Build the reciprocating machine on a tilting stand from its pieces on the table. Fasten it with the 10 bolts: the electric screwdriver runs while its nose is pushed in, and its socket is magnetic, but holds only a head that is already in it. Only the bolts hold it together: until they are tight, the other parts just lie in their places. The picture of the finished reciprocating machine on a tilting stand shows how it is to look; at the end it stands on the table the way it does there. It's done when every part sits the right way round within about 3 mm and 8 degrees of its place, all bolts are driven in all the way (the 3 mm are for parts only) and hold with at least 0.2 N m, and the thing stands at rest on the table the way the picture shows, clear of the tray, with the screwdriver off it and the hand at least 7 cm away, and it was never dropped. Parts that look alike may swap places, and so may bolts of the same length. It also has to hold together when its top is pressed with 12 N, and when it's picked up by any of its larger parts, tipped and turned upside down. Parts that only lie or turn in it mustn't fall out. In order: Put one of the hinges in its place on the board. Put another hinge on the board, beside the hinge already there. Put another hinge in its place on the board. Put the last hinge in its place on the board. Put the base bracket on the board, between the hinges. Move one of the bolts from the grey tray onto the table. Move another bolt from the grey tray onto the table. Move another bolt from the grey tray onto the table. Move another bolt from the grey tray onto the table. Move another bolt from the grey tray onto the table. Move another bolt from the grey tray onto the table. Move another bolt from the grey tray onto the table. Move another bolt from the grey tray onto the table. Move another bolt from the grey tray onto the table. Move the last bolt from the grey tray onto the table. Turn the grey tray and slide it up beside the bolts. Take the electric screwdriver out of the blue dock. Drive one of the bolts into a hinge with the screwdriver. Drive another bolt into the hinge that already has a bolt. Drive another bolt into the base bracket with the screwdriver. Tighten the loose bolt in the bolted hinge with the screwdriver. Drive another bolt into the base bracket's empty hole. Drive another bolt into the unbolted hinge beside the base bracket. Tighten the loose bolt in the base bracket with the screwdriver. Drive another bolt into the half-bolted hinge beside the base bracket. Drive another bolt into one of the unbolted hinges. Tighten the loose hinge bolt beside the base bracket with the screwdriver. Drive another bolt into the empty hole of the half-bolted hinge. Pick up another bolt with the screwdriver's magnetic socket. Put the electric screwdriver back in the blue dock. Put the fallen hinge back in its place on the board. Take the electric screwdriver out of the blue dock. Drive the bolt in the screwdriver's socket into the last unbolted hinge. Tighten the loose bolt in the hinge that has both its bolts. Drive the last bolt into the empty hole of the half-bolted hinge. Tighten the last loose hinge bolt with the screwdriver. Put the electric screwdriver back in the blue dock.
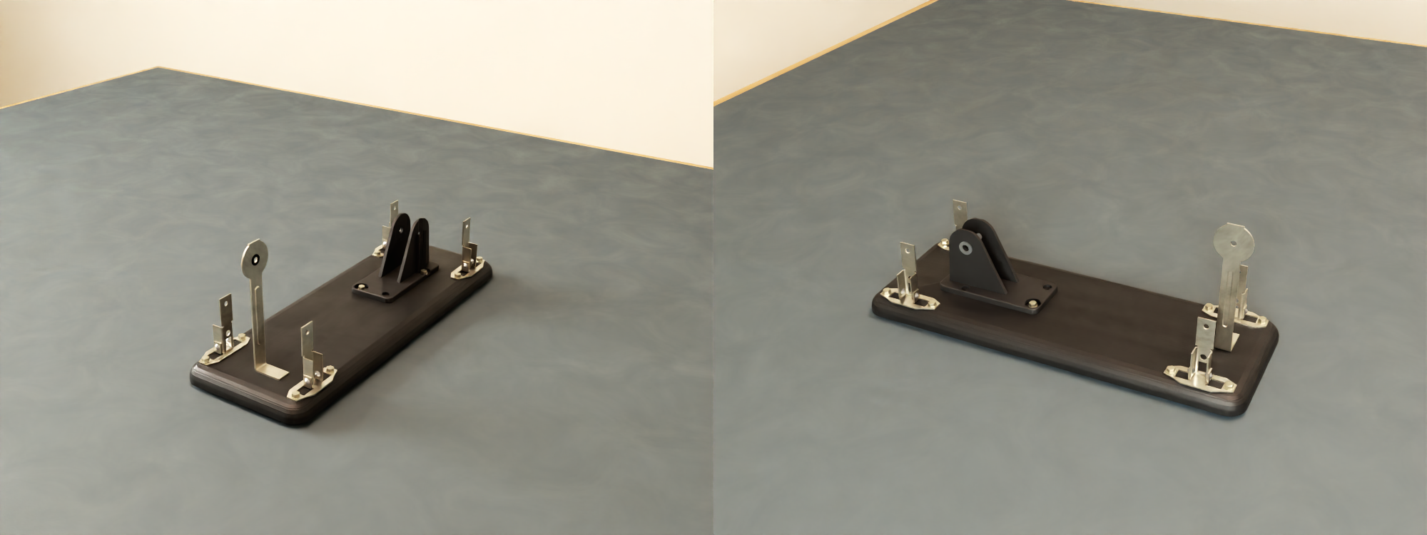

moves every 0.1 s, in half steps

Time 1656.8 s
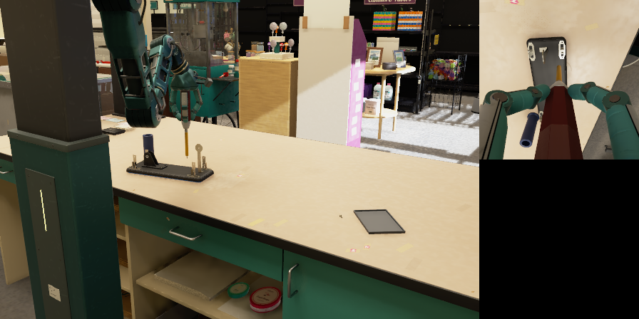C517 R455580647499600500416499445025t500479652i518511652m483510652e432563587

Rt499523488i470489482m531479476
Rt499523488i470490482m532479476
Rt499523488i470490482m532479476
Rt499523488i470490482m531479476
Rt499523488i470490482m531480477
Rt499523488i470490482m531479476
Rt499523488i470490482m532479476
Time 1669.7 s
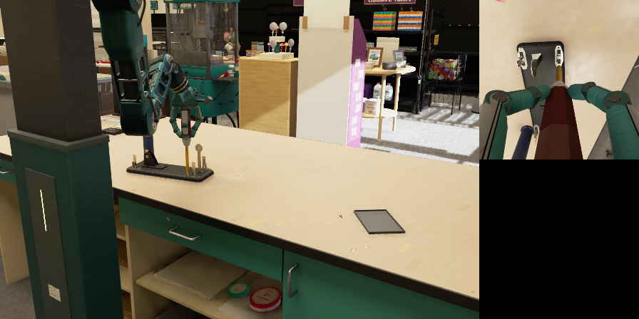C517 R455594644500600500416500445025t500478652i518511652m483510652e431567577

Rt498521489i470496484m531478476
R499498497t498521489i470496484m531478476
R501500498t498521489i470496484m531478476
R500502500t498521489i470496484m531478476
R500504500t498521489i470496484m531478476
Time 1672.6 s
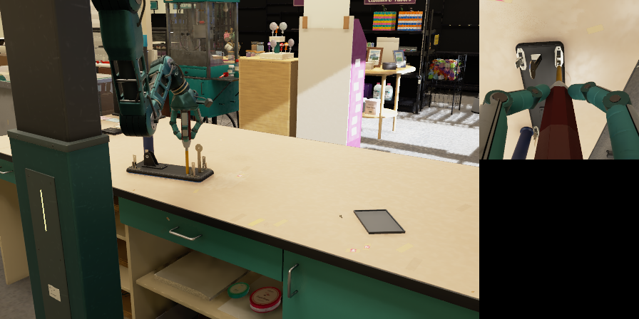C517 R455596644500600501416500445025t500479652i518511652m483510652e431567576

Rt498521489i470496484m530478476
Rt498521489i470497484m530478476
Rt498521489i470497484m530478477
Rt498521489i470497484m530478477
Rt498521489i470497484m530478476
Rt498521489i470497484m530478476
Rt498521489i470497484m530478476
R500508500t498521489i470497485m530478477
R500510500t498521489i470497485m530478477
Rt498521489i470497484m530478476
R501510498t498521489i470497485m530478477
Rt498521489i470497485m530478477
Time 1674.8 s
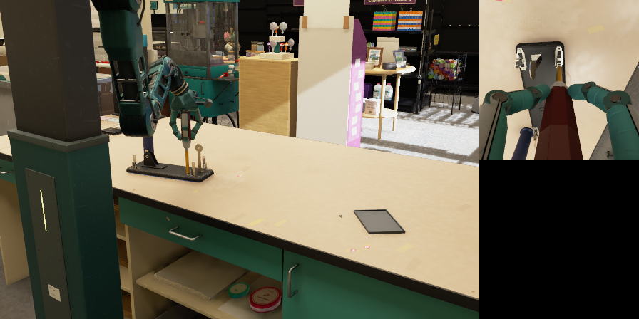C517 R455596644500600501416501445025t500479652i518511652m483510652e430567576

R501508498t498521489i470497485m530478477
Rt498521489i470497485m530478477
Rt498521489i470497485m530478477
R501506498t498521489i470497485m530478477
R499504497t498521489i470497485m530478477
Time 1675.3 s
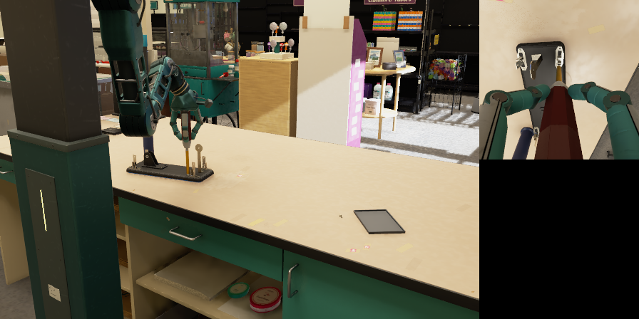C517 R456596644500600501416501445025t500479652i518511652m483510652e430567576

R499502497t498521489i470497485m530478476
R498502499t498521489i470497485m531478476
Rt498521489i470497485m530478476
Rt498521489i470497485m530478476
Rt498521489i470497485m530478476
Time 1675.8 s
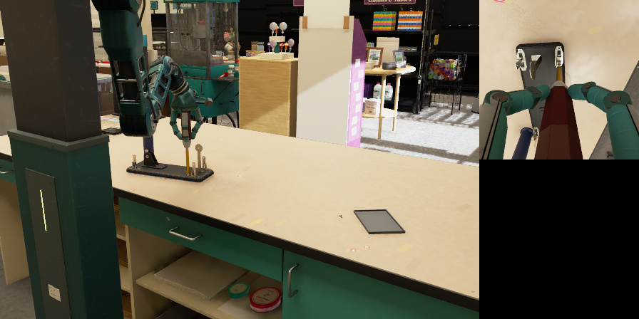C517 R456596644500600500416501445025t500479652i518511652m483510652e430567576

Rt498521489i470497485m530478476
Rt498521489i470497485m530478476
Rt498521489i470497485m530478476
Rt498521489i470497485m530478476
Rt498521489i470497485m530478476
Rt498521489i470497485m530478476
Rt498521489i470497485m530478476
Rt498521489i470497485m530478476
Rt498521489i470497485m530478476
Rt498521489i470497485m530478476
Rt498521489i470497485m530478476
Rt498521489i470497485m530478476
Rt498521489i470497485m530478476
Rt498521489i470497485m530478476
Rt498521489i470497485m530478476
Rt498521489i470497485m530478476
Rt498521489i470497485m530478476
Rt498522489i470497485m530478476
Rt498522489i470497485m530478476
Rt498521489i470497485m530478476
Rt498521489i470497485m530478476
Rt498521489i470497485m530478476
Rt498522489i470497485m530478476
Rt498522489i470497485m530478476
Rt498522489i470497485m530478476
Rt498521489i470497485m530478476
Rt498521489i470497485m530478476
Rt498522489i470497485m530478476
Rt498522489i470497485m530478476
Rt498522489i470497485m530478476
Rt498522489i470497485m530478476
Rt498522489i470497485m530478476
Rt498522489i470497485m530478476
Rt498522489i470497485m530478476
R498502499t498522489i470497485m530478476
R498500499t498522489i470497485m530478476
R498498499t498522489i470497485m530478476
R498498499t498522489i470497485m530478476
R500496500t498522489i470497485m530478476
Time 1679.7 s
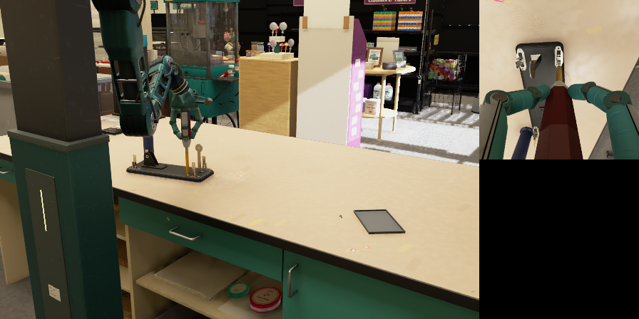C517 R455595644500600500416500445025t500479652i518511652m483510652e430567576

Rt498522489i470497485m530478476
Rt498522489i470497485m530478476
R500502500t498522489i471497485m530478476
R500504500t498522489i471497485m530478476
R500504500t498522489i471497485m530478476
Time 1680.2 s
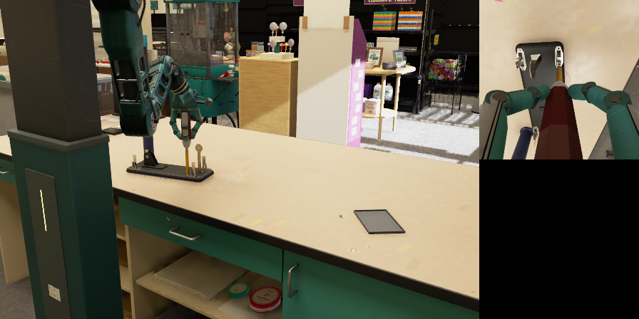C517 R455595644500600500416500445025t500479652i518511652m483510652e431567576

R500506500t498522489i470497485m530478476
R500508500t498522489i470497486m530478477
R500510500t498522489i470497486m530478477
R500510500t498522489i470497486m530478477
R500510500t498521489i470497485m530478476
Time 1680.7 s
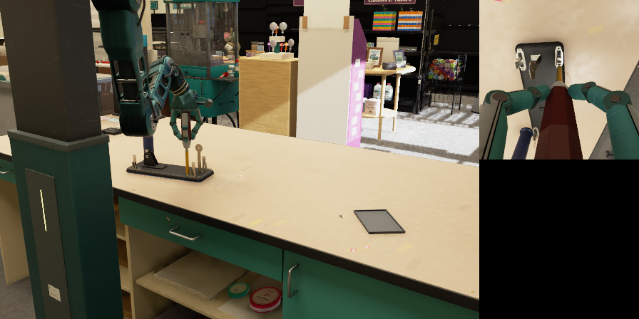C517 R455596644500600500416500445025t500479652i519511652m483510652e431567576

Rt498521489i470497485m530478476
R502508501t498521489i470497485m530478477
Rt498522489i470497485m530478477
Rt498521489i470497485m530478477
R499506502t498521489i470497485m530478477
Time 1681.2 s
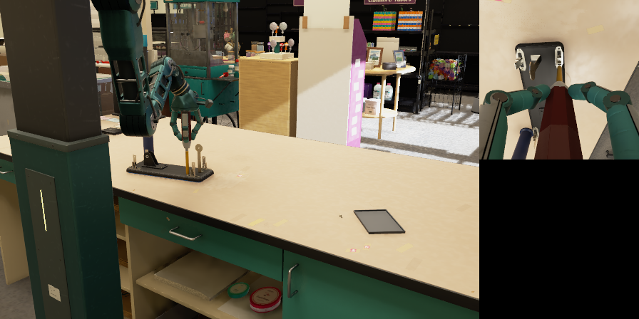C517 R456596644500600500416500445025t500479652i519511652m483510652e431567576

R497506501t498521489i470497485m530478477
R496508501t498521489i470497485m530478476
R496508499t498521489i470497485m531478476
Rt498522489i470497485m531477475
R499506497t498522489i470497485m530478476
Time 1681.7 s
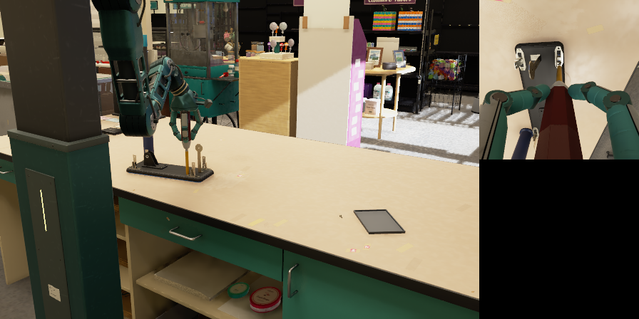C517 R455596644500600500416500445025t500479652i519511652m483510652e430567576

R501506498t498522489i470497485m530478476
Rt498522489i470497485m530478477
Rt498521489i470497485m530478477
R502506501t498521489i470497485m530478476
Rt498521489i470497485m530478476
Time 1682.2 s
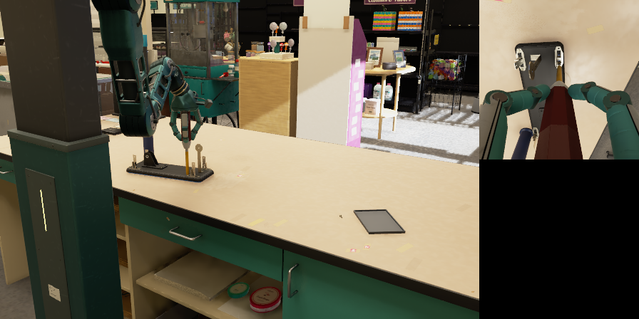C517 R455596644500600500416500445025t500479652i519511652m483510652e430567576

Rt498521489i470497485m530478477
R500504500t498521489i470497485m530478477
R500502500t498521489i470497485m530478476
R500500500t498521489i470497485m530478476
R500498500t498521489i470497485m530478476
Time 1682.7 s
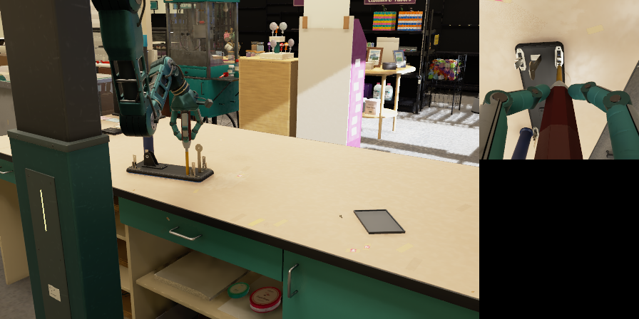C517 R456596644500600500416500445025t500479652i519511652m483510652e431567576

Rt498522489i470497485m530478476
Rt498522489i471497485m530478476
Rt498521489i470497485m530478476
Rt498521489i470497485m530478476
Rt498522489i470497485m530478476
Rt498522489i471497485m530478476
Rt498522489i471497485m530478476
Rt498521489i470497485m530478476
Rt498521489i470497485m530478476
Rt498522489i471497485m530478476
Rt498522489i471497485m530478476
Rt498522489i471497485m530478476
Rt498521489i471497485m530478476
Rt498521489i471497485m530478476
Rt498522489i471497485m530478476
Rt498522489i471497485m530478476
Rt498522489i471497485m530478476
Rt498522489i471497485m530478476
Rt498522489i471497485m530478476
Rt498522489i471497485m530478476
Rt498522489i471497485m530478476
Rt498522489i471497485m530478476
Rt498522489i471497485m530478476
Rt498522489i471497485m530478476
Rt498522489i471497485m530478476
Rt498522489i471497485m530478476
Rt498522488i471497485m530478476
Rt498522488i471497485m530478476
Rt498522489i471497485m530478476
Rt498521489i471497485m530478476
Rt498521489i471497485m530478476
Rt498522489i471497485m530478476
Rt498522489i471497485m530478476
Rt498522489i471497485m530478476
Rt498521489i471497485m530478476
Rt498521489i471497486m530478477
Rt498522489i471497485m530478476
Rt498522489i471497485m530478476
R500492500t498522489i471497485m530478476
R500476500t498521489i471497485m530478476
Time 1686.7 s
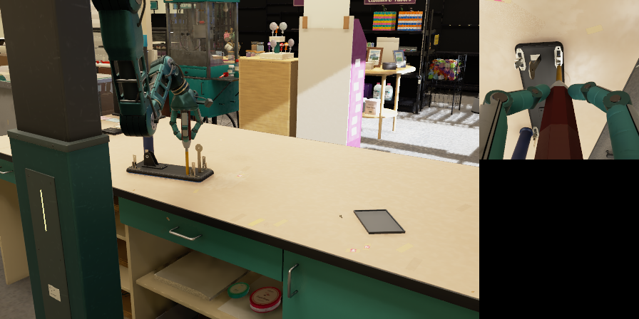C517 R455595644500600500416500445025t500479652i518511652m483510652e431567576

R499462502t498522489i471497486m531478476
R498460499t498522489i471497486m531478476
R499470497t498522489i471497486m530478476
R500486500t498522489i471497486m530478476
Rt498522489i471497486m530478476
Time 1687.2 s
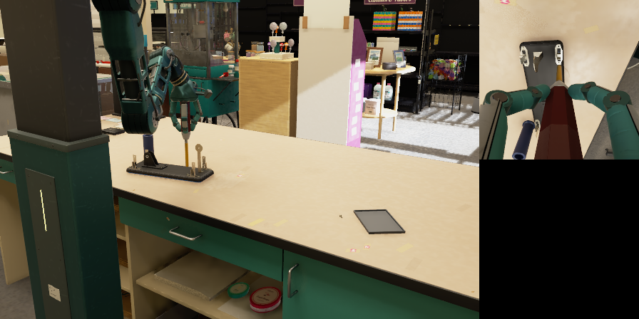C517 R455589644500600500416500445025t500479652i518511652m483510652e431566580

Rt498522489i471497486m531478476
Rt498522489i471497486m531478476
Rt498522489i471497486m530478476
Rt498522489i471497486m530478476
Rt498522489i471497486m530478476
Rt498522489i471497486m531478476
Rt498522489i471497486m531478476
Rt498522489i471497486m530478476
Rt498522489i471497486m530478476
Rt498522489i471497486m530478476
Rt498522489i471497486m531478476
Rt498522489i471497486m531478476
Rt498522489i471497486m530478476
Rt498522489i471497486m530478476
Rt498522489i471497486m530478476
Rt498522489i471497486m531478476
Rt498522489i471497486m531478476
Rt498522489i471497486m531478476
Rt498522489i471497486m530478476
Rt498522489i471497486m530478476
Rt498522489i471497486m531478476
Rt498522489i471497486m531478476
Rt498522489i471497486m531478476
Rt498522489i471497486m530478476
Rt498522489i471497486m530478476
Rt498522489i471497486m531478476
Rt498522489i471497486m531478476
Rt498522489i471497486m531478476
Rt498522489i471497486m530478476
Rt498522489i471497486m530478476
Rt498522489i471497486m531478476
Rt498522489i471497486m531478476
Rt498522489i471497486m531478476
Rt498522489i471497486m530478476
Rt498522489i471497486m530478476
Rt498522489i471497486m531478476
Rt498522489i471497486m531478476
Rt498522489i471497486m531478476
Rt498522489i471497486m530478476
Rt498522489i471497486m530478476
Rt498522489i471497486m531478476
Rt498522489i471497486m531478476
Rt498522489i471497486m531478476
Rt498522489i471497486m530478476
Rt498522489i471497486m530478476
Rt498522489i471497486m531478476
Rt498522489i471497486m531478476
Rt498522489i471497486m531478476
Rt498522489i471497486m530478476
Rt498522489i471497486m530478476
Rt498522489i471497486m531478476
Rt498522489i471497486m531478476
Rt498522489i471497486m531478476
Rt498522489i471497486m530478476
Rt498522489i471497486m530478476
Rt498522489i471497486m531478476
Rt498522489i471497486m531478476
Rt498522489i471497486m531478476
Rt498522489i471497486m530478476
Rt498522489i471497486m530478476
Rt498522489i471497486m531478476
Rt498522489i471497486m531478476
Rt498522489i471497486m531478476
Rt498522489i471497486m531478476
R501496498t498522489i471497486m531478476
R502480501500502500500t498522489i471497486m531478476
R502456505t498522489i471497486m531478476
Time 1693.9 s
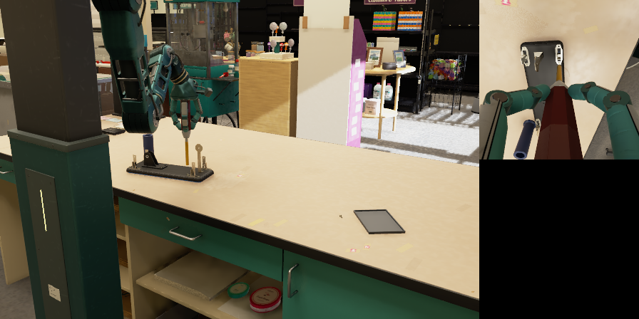C517 R456586644500600500416500446025t500479652i519511652m483510652e431566581

R506428513500506500500t498522489i471497486m531478476
R508406520500508500500t498522489i471497486m531478476
R513406536505512498500t498522489i471497486m531478476
R518422551509516493500t498522489i471497486m531478476
R520476556503522497500t498522489i471497486m531478476
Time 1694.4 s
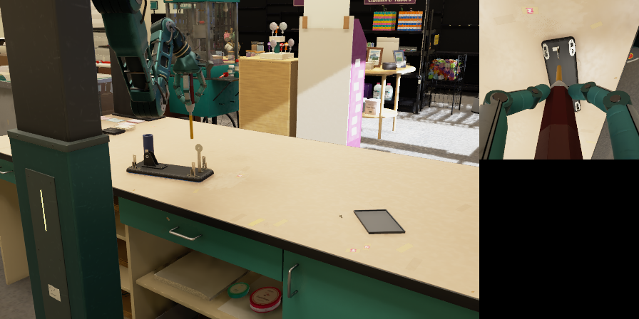C517 R459565654503600504411505455025t500479652i518511652m483510652e434558598

R521540554494526504500t498522489i471497486m531478476
R519584543494522506500t498522489i471497486m531478476
R513598528499514504500t498522489i471497486m531478476
R506588513t498522489i471497486m531478476
R501570503t498522489i471497486m531478476
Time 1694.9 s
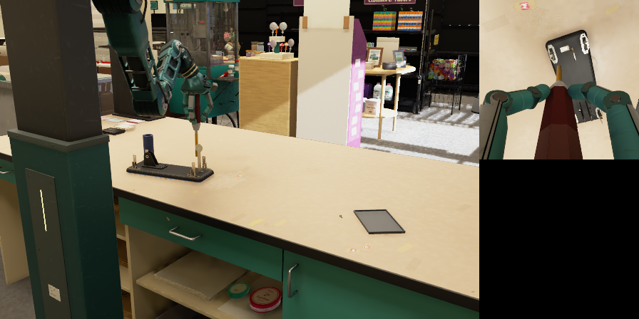C517 R463585662499600500405500468025t500479652i518511652m483510652e435558599

R498540499t498522489i471497486m531478476
R499516497t498522489i471497486m531478476
R500502500500500500500t498522489i471497486m531478476
Rt498522489i471497486m531478476
Rt498522489i471497486m531478476
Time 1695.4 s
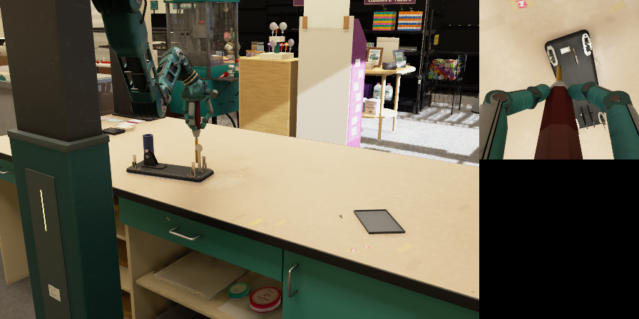C517 R462591662500600500405500468025t500479652i518511652m483510652e435559597

Rt498522489i471497486m531478476
Rt498522489i471497486m531478476
Rt498522489i471497486m531478476
Rt498522489i471497486m531478476
Rt498522489i471497486m531478476
Rt498522489i471497486m531478476
Rt498522489i471497486m531478476
Rt498522489i471497486m531478476
Rt498522489i471497486m531478476
Rt498522489i471497486m531478476
Rt498522489i471497486m531478476
Rt498522489i471497486m531478476
Rt498522489i471497486m531478476
Rt498522489i471497486m531478476
Rt498522489i471497486m531478476
Rt498522489i471497486m531478476
Rt498522489i471497486m531478476
Rt498522489i471497486m531478476
Rt498522489i471497486m531478476
Rt498522489i471497486m531478476
Rt498522489i471497486m531478476
Rt498522489i471497486m531478476
Rt498522489i471497486m531478476
Rt498522489i471497486m531478476
Rt498522489i471497486m531478476
Rt498522489i471497486m531478476
Rt498522489i471497486m531478476
Rt498522489i471497486m531478476
Rt498522489i471497486m531478476
Rt498522489i471497486m531478476
Rt498522489i471497486m531478476
Rt498522489i471497486m531478476
Rt498522489i471497486m531478476
Rt498522489i471497486m531478476
Rt498522489i471497486m531478476
Rt498522489i471497486m531478476
Rt498522489i471497486m531478476
Rt498522489i471497486m531478476
Rt498522489i471497486m531478476
Rt498522489i471497486m531478476
Rt498522489i471497486m531478476
Rt498522488i471497486m531478475
Rt498522488i471497486m531478475
Rt498522489i471497486m531478476
Rt498522489i471497486m531478476
Rt498522489i471497486m531478476
Rt498522489i471497486m531478476
Rt498522489i471497486m531478476
Rt498522488i471497486m531478475
Rt498522488i471497486m531478475
Rt498522489i471497486m531478476
Rt498522489i471497486m531478476
Rt498522489i471497486m531478476
Rt498522488i471497486m531478475
Rt498522488i471497486m531478475
Rt498522489i471497486m531478476
Rt498522489i471497486m531478476
Rt498522489i471497486m531478476
Rt498522488i471497486m531478475
R504504506t498522488i471497486m531478475
R511510512t498522489i471497486m531478476
R509514512t498522489i471497486m531478476
R504512506t498522489i471497486m531478476
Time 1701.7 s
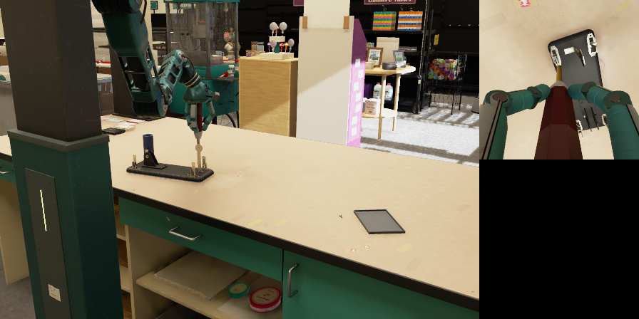C517 R464593664499600500405500468025t500479652i518511652m483510652e435558598

R500508500t498522488i471497486m531478475
Rt498522488i471497486m531478475
Rt498522489i471497486m531478476
Rt498522489i471497486m531478476
Rt498522489i471497486m531478476
Rt498522488i471497486m531478475
Rt498522488i471497486m531478475
Rt498522488i471497486m531478475
Rt498522489i471497486m531478476
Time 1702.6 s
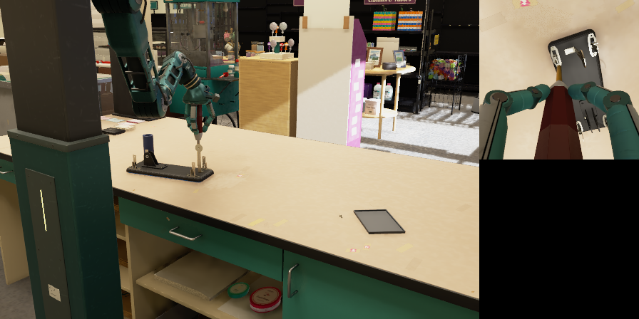C517 R464594664500600500405500468025t500479652i518511652m483510652e435559597

Rt498522489i471497486m531478476
Rt498522489i471497486m531478476
Rt498522488i471497486m531478475
Rt498522488i471497486m531478475
Rt498522489i471497486m531478476
Rt498522489i471497486m531478476
Rt498522489i471497486m531478476
Rt498522488i471497486m531478475
R502498501t498522488i471497486m531478475
R503500499t498522488i471497486m531478475
Rt498522489i471497486m531478476
R501502498t498522489i471497486m531478476
R500506500t498522489i471497486m531478476
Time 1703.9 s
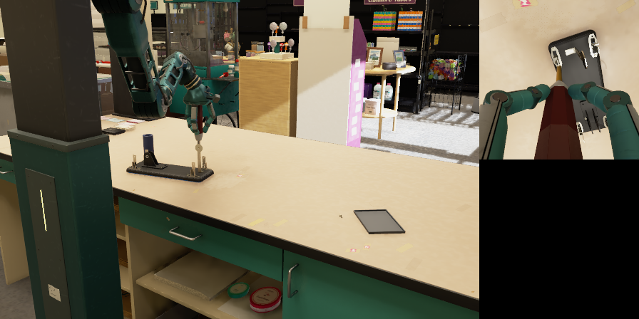C517 R464595664500600500405500468025t500479652i518511652m483510652e435559597

R500508500t498522488i471497486m531478475
R498506499t498522488i471497486m531478475
R498510499t498522489i471497486m531478476
R500512500t498522489i471497486m531478476
R500510500t498522489i471497486m531478476
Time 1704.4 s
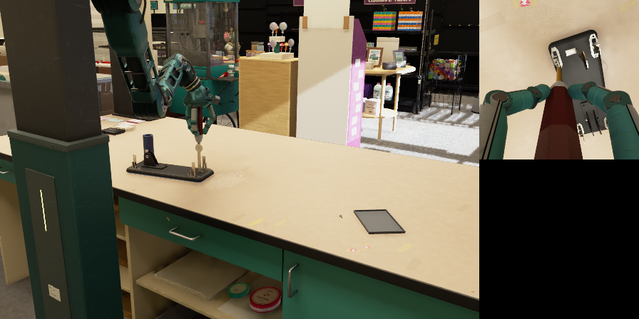C517 R464596664500600501405500468025t500479652i518511652m483510652e435559597

Rt498522489i471497486m531478476
Rt498522489i471497486m531478476
R498508499t498522489i471497486m531478476
Rt498522489i471497486m531478476
R496506499t498522488i471497486m531478475
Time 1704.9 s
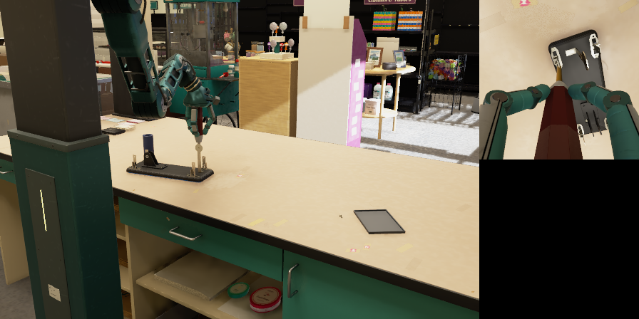C517 R464596664500600500405500468025t500479652i519511652m483510652e435559597

R497506497t498522488i471497486m531478475
R499506497t498522488i471497486m531478475
R501506498t498522489i471497486m531478476
Rt498522489i471497486m531478476
R501506498t498521489i471497486m531478476
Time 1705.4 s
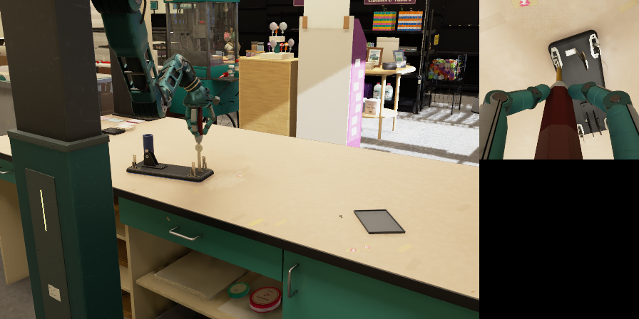C517 R464596664500600501405500468025t500479652i518511652m483510652e435559597

R502506501t498521488i471497486m531478475
Rt498521489i471497486m531478475
R500508500t498521489i471497486m531478475
Rt498521489i471497486m531478475
R499508497t498521489i471497486m531478475
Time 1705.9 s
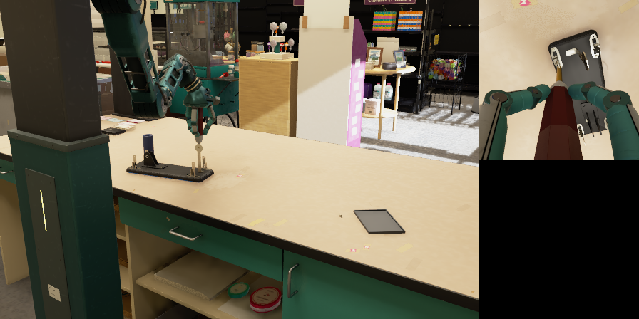C517 R464597664500600501405500468025t500479652i519511652m483510652e435559597

Rt498521489i471497486m531478475
R498510499t498521489i471497486m531478475
Rt498521489i471497486m531478475
Rt498521489i471497486m531478475
R500510500t498521489i471497486m531478475
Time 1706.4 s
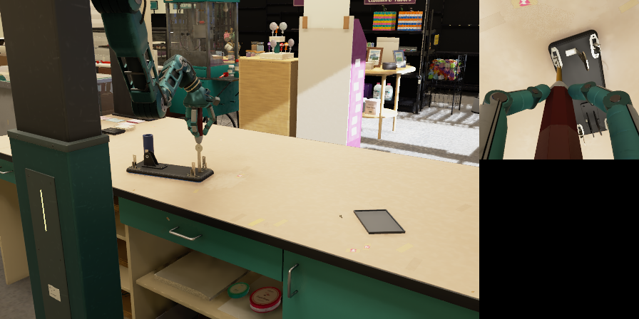C517 R464597664500600501405500468025t500479652i519511652m483510652e435559597

Rt498521489i471497486m531478475
R498510499t498521489i471497486m531478475
Rt498521489i471497486m531478475
Rt498521489i471497486m531478475
Rt498521489i471497486m531478475
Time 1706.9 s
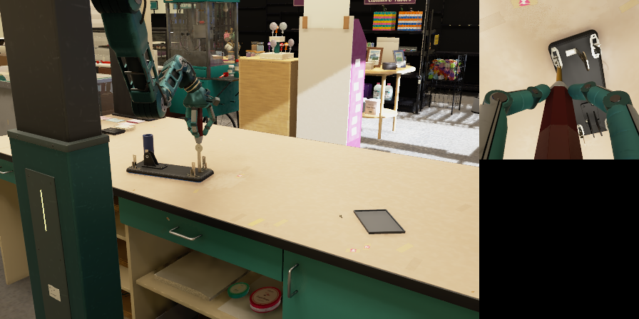C517 R464597664500600501405500468025t500479652i519511652m483510652e435559597

Rt498521489i471497486m531478475
Rt498521489i471497486m531478475
Rt498521489i471497486m531478475
Rt498521489i471497486m531478475
Rt498521489i471497486m531478475
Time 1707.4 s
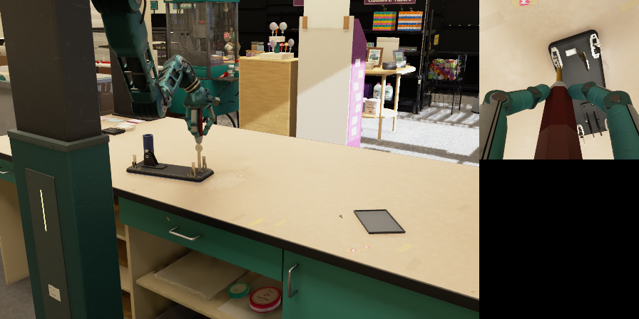C517 R464597664500600501405500468025t500479652i519511652m483510652e435559597

Rt498521489i471497486m531478475
Rt498521489i471497486m531478475
Rt498521489i471497486m531478475
Rt498521489i471497486m531478475
Rt498521489i471497486m531478475
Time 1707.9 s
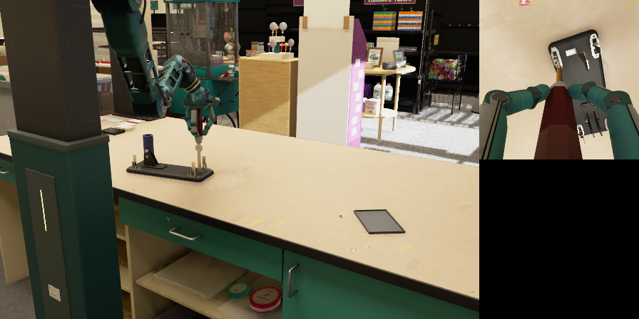C517 R464597664500600501405500468025t500479652i519511652m483510652e435559597

Rt498521489i471497486m531478475
Rt498521489i471497486m531478475
Rt498521489i471497486m531478475
Rt498521489i471497486m531478475
Rt498521489i471497486m531478475
Rt498521489i471497486m531478475
Rt498521489i471497486m531478475
Rt498521489i471497486m531478475
Rt498521489i471497486m531478475
Rt498521489i471497486m531478475
Rt498521489i471497486m531478475
R501508498t498521489i471497486m531478475
R501496498t498521489i471497486m531478475
R500480500t498521489i471497486m531478475
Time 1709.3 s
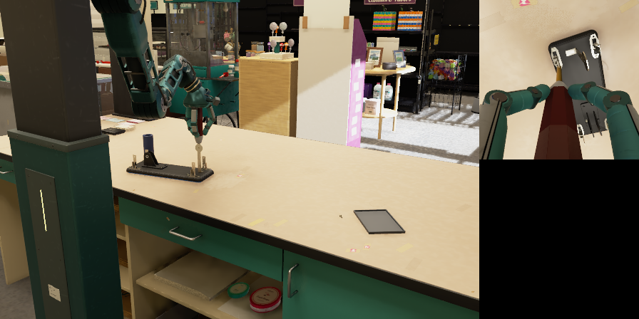C517 R464596664500600501405500468025t500479652i518511652m483510652e435559597

R500470500t498521489i471497486m531478475
R500460500t498521489i471497486m531478475
R498472499t498521489i471497486m531478475
R498486499t498521489i471497486m531478475
Rt498521489i471497486m531478475
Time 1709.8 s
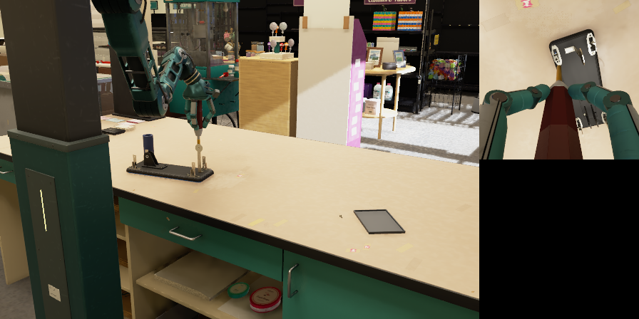C517 R464590664500600501405500468025t500479652i519511652m483510652e436558599

Rt498521489i471497486m531478475
Rt498521489i471497486m531478475
Rt498521489i471497486m531478475
Rt498521489i471497486m531478475
Rt498521489i471497486m531478475
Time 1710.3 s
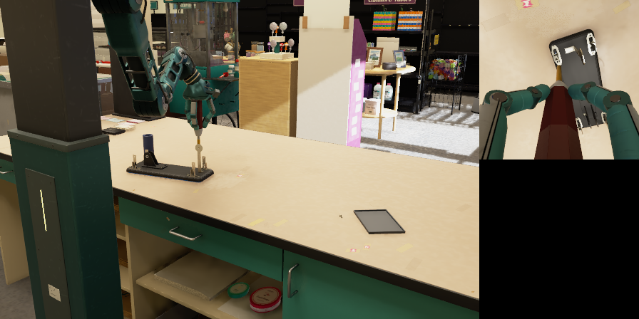C517 R464590664500600500405500468025t500479652i519511652m483510652e436558599

Rt498521489i471497486m531478475
Rt498521489i471497486m531478475
Rt498521489i471497486m531478475
Rt498521489i471497486m531478475
Rt498521489i471497486m531478475
Rt498521489i471497486m531478475
Rt498521489i471497486m531478475
Rt498521489i471497486m531478475
Rt498521489i471497486m531478475
Rt498521489i471497486m531478475
Rt498521489i471497486m531478475
Rt498521489i471497486m531478475
Rt498521489i471497486m531478475
Rt498521489i471497486m531478475
Rt498521489i471497486m531478475
Rt498521489i471497486m531478475
Rt498521489i471497486m531478475
Rt498521489i471497486m531478475
Rt498521489i471497486m531478475
Rt498521489i471497486m531478475
Rt498521489i471497486m531478475
Rt498521489i471497486m531478475
Rt498521489i471497486m531478475
Rt498521489i471497486m531478475
Rt498521489i471497486m531478475
Rt498521489i471497486m531478475
Rt498521489i471497486m531478475
Rt498521489i471497486m531478475
Rt498521489i471497486m531478475
Rt498521489i471497486m531478475
Rt498521489i471497486m531478475
Rt498521489i471497486m531478475
Rt498521489i471497486m531478475
Rt498521489i471497486m531478475
Rt498521489i471497486m531478475
Rt498521489i471497486m531478475
Rt498521489i471497486m531478475
Rt498521489i471497486m531478475
Rt498521489i471497486m531478475
Rt498521489i471497486m531478475
Rt498521489i471497486m531478475
Rt498521489i471497486m531478475
Rt498521489i471497486m531478475
Rt498521489i471497486m531478475
Rt498521489i471497486m531478475
Rt498521490i471497486m531478475
Rt498521490i471497486m531478475
Rt498521489i471497486m531478475
Rt498521489i471497486m531478475
Rt498521489i471497486m531478475
Rt498521489i471497486m531478475
Rt498521489i471497486m531478475
Rt498521489i471497486m531478475
Rt498521489i471497486m531478475
Rt498521489i471497486m531478475
Rt498521489i471497486m531478475
Rt498521489i471497486m531478475
Rt498521489i471497486m531478475
Rt498521489i471497486m531478475
Rt498521489i471497486m531478475
Rt498521489i471497486m531478475
Rt498521489i471497486m531478475
Rt498521489i471497486m531478475
Rt498521489i471497486m531478475
Rt498521489i471497486m531478475
Rt498521489i471497486m531478475
Rt498521489i471497486m531478475
Rt498521489i471497486m531478475
Rt498521489i471497486m531478475
Rt498521489i471497486m531478475
Rt498521489i471497486m531478475
Rt498521489i471497486m531478475
Rt498521489i471497486m531478475
Rt498521489i471497486m531478475
Rt498521489i471497486m531478475
Rt498521489i471497486m531478475
Rt498521489i471497486m531478475
Rt498521489i471497486m531478475
Rt498521489i471497486m531478475
Rt498521489i471497486m531478475
Rt498521489i471497486m531478475
Rt498521489i471497486m531478475
Rt498521489i471497486m531478475
Rt498521489i471497486m531478475
Rt498521489i471497486m531478475
Rt498521489i471497486m531478475
Rt498521489i471497486m531478475
Rt498521489i471497486m531478475
Rt498521489i471497486m531478475
Rt498521489i471497486m531478475
Rt498521489i471497486m531478475
Rt498521489i471497486m531478475
Rt498521489i471497486m531478475
Rt498521489i471497486m531478475
Rt498521489i471497486m531478475
Rt498521489i471497486m531478475
Rt498521489i471497486m531478475
Rt498521489i471497486m531478475
Rt498521489i471497486m531478475
Rt498521489i471497486m531478475
Rt498521489i471497486m531478475
Rt498521489i471497486m531478475
Rt498521489i471497486m531478475
Rt498521489i471497486m531478475
Rt498521489i471497486m531478475
Rt498521489i471497486m531478475
Rt498521489i471497486m531478475
Rt498521489i471497486m531478475
Rt498521489i471497486m531478475
Rt498521489i471497486m531478475
Rt498521489i471497486m531478475
Rt498521489i471497486m531478475
Rt498521489i471497486m531478475
Rt498521489i471497486m531478475
R501482498t498521489i471497486m531478475
R501458498t498521489i471497486m531478475
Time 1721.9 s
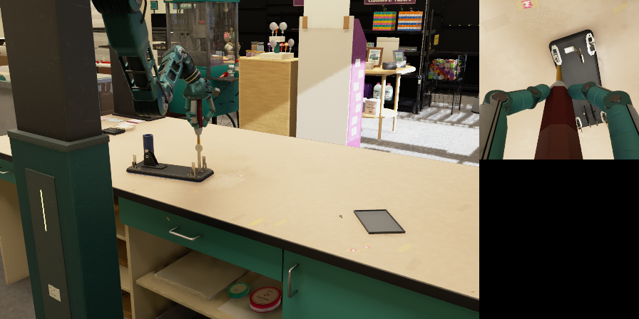C517 R464588664500600500405500468025t500478652i519511652m483510652e436558599

R511438487501506498500t498521489i471497486m531478475
R527430471501512498500t498521489i471497486m531478475
R547448451501518498500t498521489i471497486m531478475
R566476434503524499500t498521489i471497486m531478475
R575498425501528498500t498521489i471497486m531478475
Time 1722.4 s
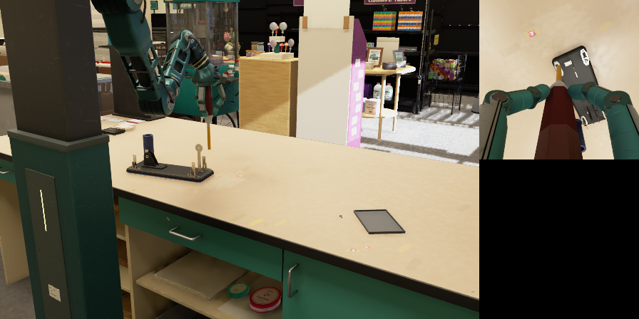C517 R476577653501600502401502483025t500478652i518511652m483510652e440557599

R578502424501528498500t498521489i471497486m531478475
R576502423501528496500t498521489i471497486m531478475
R574502424501528496500t498521489i471497486m531478474
R574502424501528496500t498521489i471497486m531478474
R575502427501528496500t498521489i471497486m531478475
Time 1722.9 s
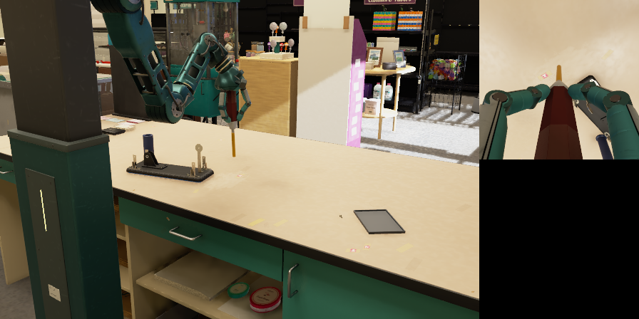C517 R496578632504600503401504509025t500478652i518511652m483510652e447561589

R575502427501528496500t498521489i471497486m531478475
R575500427501528496500t498521489i471497486m531478475
R575500427501530496500t498521489i471497486m531478474
R575500427501530496500t498521489i471497486m531478474
R575500427501528496500t498521489i471497486m531478474
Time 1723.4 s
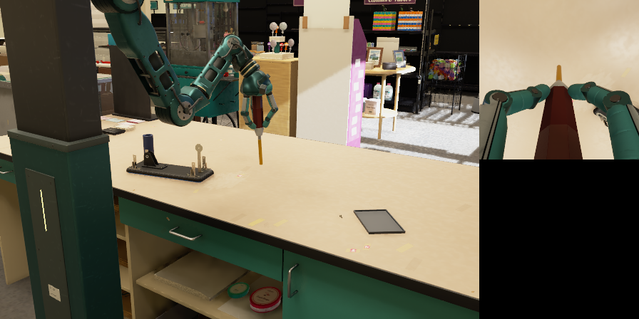C517 R517579613508600504407506536025t500478652i518511652m483510652e455561582

R573500426501528496500t498521489i471497486m531478475
R572502424501528496500t498521489i471497486m531478475
R574504424501528496500t498521489i471497486m531478474
R573508426501528496500t498521489i471497486m531478474
R572512428499528496500t498521489i471497486m531478474
